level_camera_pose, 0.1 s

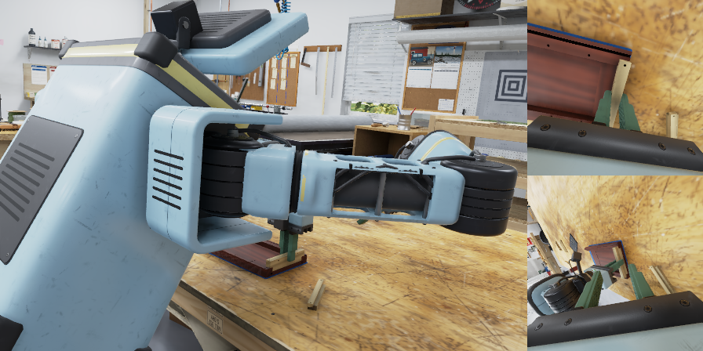R 237 263 1006, -48 71 52, 47 71 -53, 44. L 87 408 1070, 1 100 1, 73 0 -69, 14. Base. Camera 447, 1 19 98, 100 -6 0
R559566501452571552547571447044 L522602518501600501573500431014 B500500500

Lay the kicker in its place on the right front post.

R559566501452571552547570447044 L522602518501600501573500431024
